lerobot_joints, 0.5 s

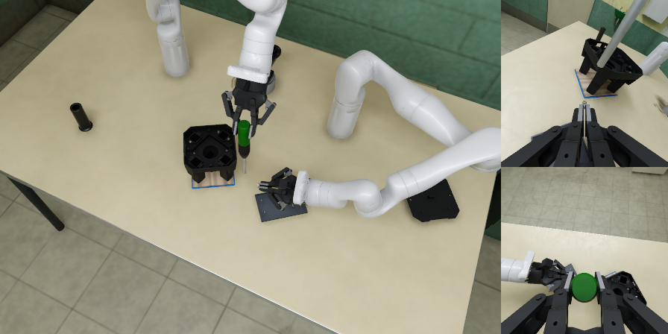R joints 43 32 -39 68 50 77 105, 444 147 1125, 52 8 -85, 14 -99 0, 31. L joints -64 83 -74 112 23 40 60, 441 216 869, 1 -88 -47, -91 -20 36, 2. Camera 1017 433 1987, -47 -22 -85, -43 90 1
{"right_j1.pos": 42.7, "right_j2.pos": 32.1, "right_j3.pos": -39.2, "right_j4.pos": 67.7, "right_j5.pos": 50.4, "right_j6.pos": 76.7, "right_j7.pos": 104.5, "right_grip.pos": 36, "left_j1.pos": -64.1, "left_j2.pos": 83.0, "left_j3.pos": -73.8, "left_j4.pos": 112.2, "left_j5.pos": 22.5, "left_j6.pos": 40.2, "left_j7.pos": 60.0, "left_grip.pos": 2}

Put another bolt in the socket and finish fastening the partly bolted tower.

{"right_j1.pos": 42.9, "right_j2.pos": 32.2, "right_j3.pos": -39.2, "right_j4.pos": 67.5, "right_j5.pos": 50.4, "right_j6.pos": 77.0, "right_j7.pos": 104.6, "right_grip.pos": 0, "left_j1.pos": -65.2, "left_j2.pos": 100.5, "left_j3.pos": -81.4, "left_j4.pos": 109.5, "left_j5.pos": 27.6, "left_j6.pos": 44.7, "left_j7.pos": 81.2, "left_grip.pos": 0}
